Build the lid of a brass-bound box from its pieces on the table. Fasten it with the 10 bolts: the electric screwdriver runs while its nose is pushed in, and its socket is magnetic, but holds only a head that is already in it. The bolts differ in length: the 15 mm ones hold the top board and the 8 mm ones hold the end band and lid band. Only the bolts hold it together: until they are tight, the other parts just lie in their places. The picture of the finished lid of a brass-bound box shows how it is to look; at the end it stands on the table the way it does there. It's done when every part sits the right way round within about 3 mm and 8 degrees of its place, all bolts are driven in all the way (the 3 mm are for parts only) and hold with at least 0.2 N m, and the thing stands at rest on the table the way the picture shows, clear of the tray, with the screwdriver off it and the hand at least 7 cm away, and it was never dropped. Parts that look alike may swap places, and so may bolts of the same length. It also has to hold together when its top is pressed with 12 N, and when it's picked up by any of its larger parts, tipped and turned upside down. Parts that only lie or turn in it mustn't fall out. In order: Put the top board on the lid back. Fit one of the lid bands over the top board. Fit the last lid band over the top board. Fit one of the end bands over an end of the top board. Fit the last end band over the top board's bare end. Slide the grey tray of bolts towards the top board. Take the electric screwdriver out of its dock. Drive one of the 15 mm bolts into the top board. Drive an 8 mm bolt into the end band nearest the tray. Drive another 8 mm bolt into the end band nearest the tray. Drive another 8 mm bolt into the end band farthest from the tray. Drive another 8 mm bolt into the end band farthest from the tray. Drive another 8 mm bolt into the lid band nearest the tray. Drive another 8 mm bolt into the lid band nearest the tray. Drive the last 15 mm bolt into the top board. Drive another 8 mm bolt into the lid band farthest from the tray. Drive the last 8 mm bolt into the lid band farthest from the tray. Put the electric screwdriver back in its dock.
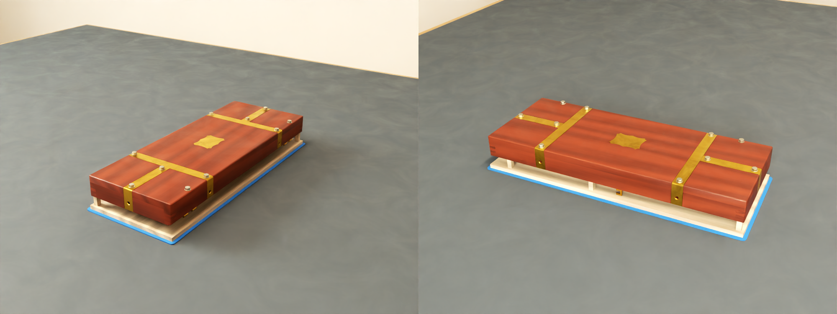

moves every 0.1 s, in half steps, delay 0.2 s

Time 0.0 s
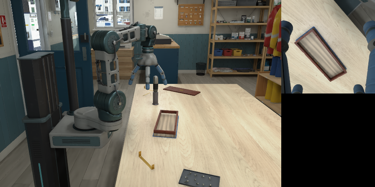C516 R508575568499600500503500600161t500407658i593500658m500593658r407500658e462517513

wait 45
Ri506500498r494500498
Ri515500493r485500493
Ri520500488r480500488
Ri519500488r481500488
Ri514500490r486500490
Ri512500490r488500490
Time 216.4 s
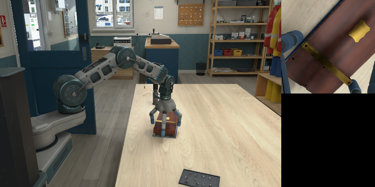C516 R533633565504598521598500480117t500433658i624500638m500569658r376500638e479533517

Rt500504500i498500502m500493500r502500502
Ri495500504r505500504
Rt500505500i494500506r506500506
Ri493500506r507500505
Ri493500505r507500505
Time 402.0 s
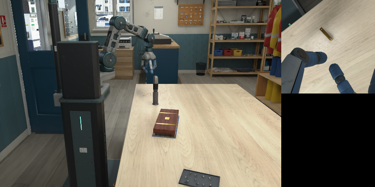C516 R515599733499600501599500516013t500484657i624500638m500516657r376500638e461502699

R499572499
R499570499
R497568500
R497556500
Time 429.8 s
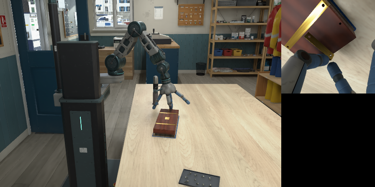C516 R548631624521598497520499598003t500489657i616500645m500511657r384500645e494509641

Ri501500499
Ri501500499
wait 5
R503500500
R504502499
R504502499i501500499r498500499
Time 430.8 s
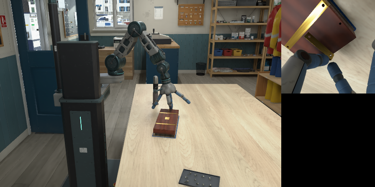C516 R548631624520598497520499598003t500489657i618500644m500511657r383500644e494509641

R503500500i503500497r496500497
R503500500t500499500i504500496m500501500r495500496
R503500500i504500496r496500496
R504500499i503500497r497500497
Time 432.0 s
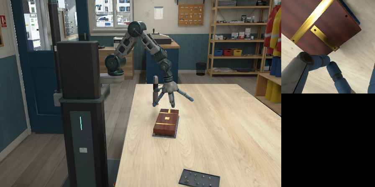C516 R550627625517599498520499598000t500492658i624500638m500509658r376500638e494509642

R487484518503500521500t500527481i493500506m500461468r507500506
R494494508502500511500t500527479i493500506m500460465r507500505
Ri493500505r507500505
Ri493500505r507500505
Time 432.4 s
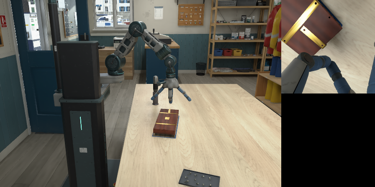C516 R547623629500600500521499598000t500495656i619500643m500507657r381500643e495509644

Ri493500505r507500505
Ri493500505r507500505
Ri493500505r507500504
Ri496500503r507500504
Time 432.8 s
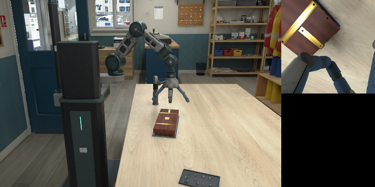C516 R547623629499600501521499598000t500495656i610500649m500507657r390500649e495510644

Ri499500500r508500504
Ri503500498
Rr505500503
Ri503500498
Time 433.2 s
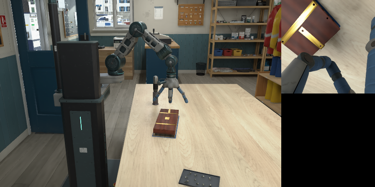C516 R547623629499600501521499598000t500495656i606500652m500507657r398500653e495510644

Rr502500501
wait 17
Rt500525481m500462467
R500504489t500521486i499500500m500468475r502500501
R502508473t500515491i499500501m500475483
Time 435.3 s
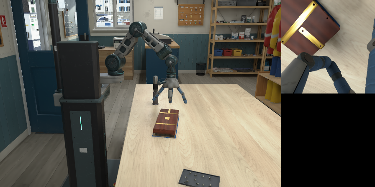C516 R547623629499600501521499598000t500495656i609500650m500507657r403500656e495510644

R503512462t500511494i498500501m500482489
R502512458t500508496i496500502m500486492
R502512458t500507497i498500501m500489494r499500500
R503512459t500506497i497500502m500491495
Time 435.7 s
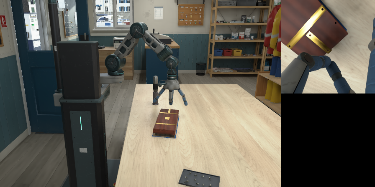C516 R547625622499600501521499598000t500494657i607500652m500507657r404500656e497511639

R503514462t500505497i496500502m500492495
R503512465i498500501m500492496r498500499
R499512476t500504498i501500499m500493496r496500498
R499512490i502500499m500493497r494500497
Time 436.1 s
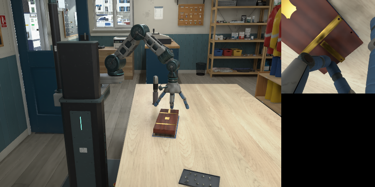C516 R548628614499600501521499598000t500494657i603500654m500508657r403500656e499514634

R500512497t500504498i502500499m500494497r493500496
R500514500t500504498i502500498r494500496
R500510500t500503498i503500498r495500497
Ri504500498m500494497r496500498
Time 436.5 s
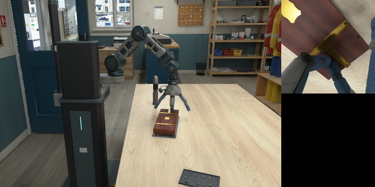C516 R548631612499600501521499598000t500493657i605500652m500508658r396500652e500515632

Ri503500498r496500498
Ri502500498
Ri503500497r498500499
Ri502500499
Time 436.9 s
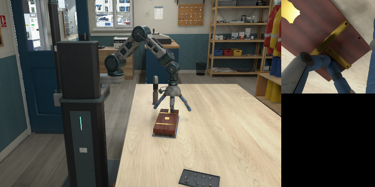C516 R548631612499600501521499598000t500493657i609500650m500508658r391500650e500516632

Rt500503499r499500499
hold
Rm500495497
R500500500i501500499
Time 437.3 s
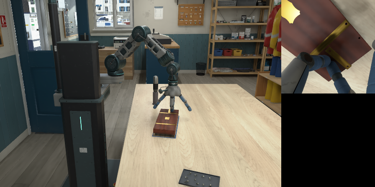C516 R548631612499600501521499598000t500493658i611500649m500508658r390500649e500516632

R500502500
Rr499500500
hold
R496502501
R491502503r498500498
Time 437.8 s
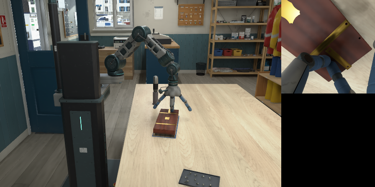C516 R548631612499600501521499598000t500493657i612500648m500509657r388500648e501516632

R489502502r497500497
R489504502r498500498
R489504502r502500501
R490502501t500502499
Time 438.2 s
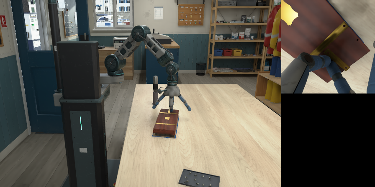C516 R546632613500600501521499598000t500494657i612500648m500508657r386500646e500515633

R494500500
hold
R500502500
hold
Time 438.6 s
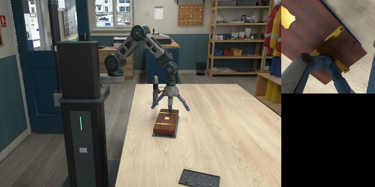C516 R545632613500600501521499598000t500495657i612500648m500507657r389500648e499514633

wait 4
R501500501t500502499i499500501m500495498
R501494507i498500501r502500501
R501488516i497500502m500494498r503500502
R504488534i497500502r503500502
R508492553i497500502m500495497
R509498563t500503498m500495497r502500501
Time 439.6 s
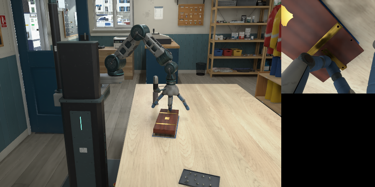C516 R545630617500600501521499598000t500494657i609500650m500506657r391500649e498513635

R509500563
R505508550r501500501
R504520534
R502526517
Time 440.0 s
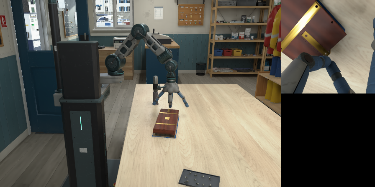C516 R547630629499600501521499598000t500494657i607500651m500506657r393500650e499513643

R501524504
R500516497
R499508493
R497502491
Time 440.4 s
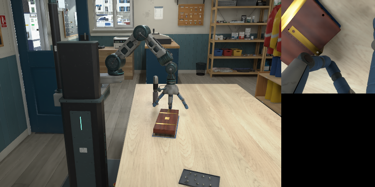C516 R547635631499600501521499598000t500494657i607500651m500506657r393500651e502515643

R496500493
R497500491
R497500491
R499500493
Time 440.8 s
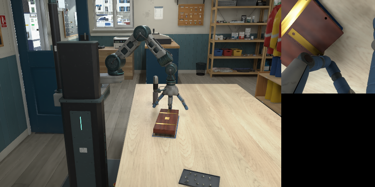C516 R547635629499600501521499598000t500494657i607500651m500506657r393500651e502515642

hold
Rt500503499
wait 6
R501502507
R501500513
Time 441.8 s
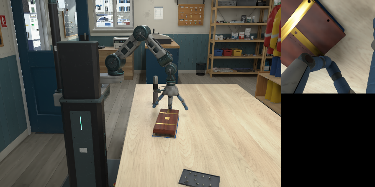C516 R547635628499600501521499598000t500495657i607500651m500507657r393500651e502515642

R502490511
R500476506
R499460499
R500452494
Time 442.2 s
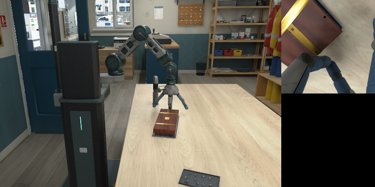C516 R547633630500600501521499598000t500495657i607500651m500507657r393500651e501514643

R500456494
R500466494
R500482497
hold
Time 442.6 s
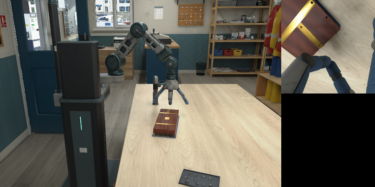C516 R547624629500600501521499598000t500495657i607500651m500507657r393500651e496510644

R500500500
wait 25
R497500494
R489504485r499500500
R482508475i501500499m500495498r499500499
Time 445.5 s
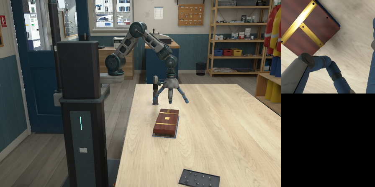C516 R547624629499600501521499598000t500495657i607500651m500507657r393500651e496510644

R480510470t500502499i502500499r498500499
R479512468r498500498
R477512467i502500499
R477512469i501500499r499500499
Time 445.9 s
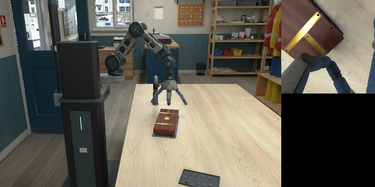C516 R543626623500600501521499598000t500495657i609500650m500507657r391500650e495510640

R481512474i501500499r499500499
R487512480
R492512488
R496512496r499500500
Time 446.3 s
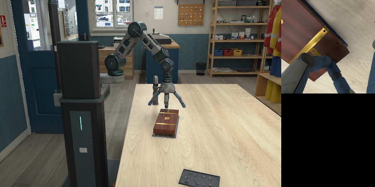C516 R539628617500600501521499598000t500495657i610500649m500507657r390500649e494510636

R500512500
R500510500
Ri501500499
hold
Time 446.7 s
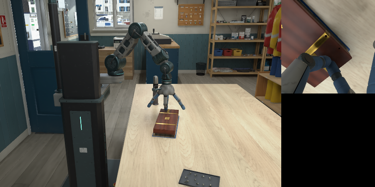C516 R539631617499600501521499598000t500495657i610500649m500507657r389500648e496511635

Rr500500499
Rr499500499
Rr500500499
hold
hold
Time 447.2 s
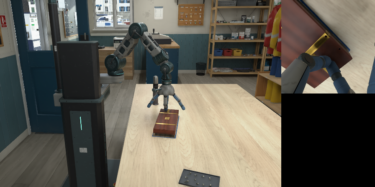C516 R538631617499600501521499598000t500495657i611500648m500507657r389500648e496511635

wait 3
R500502500
Rr499500500
R503502500
R506502500
R507502499
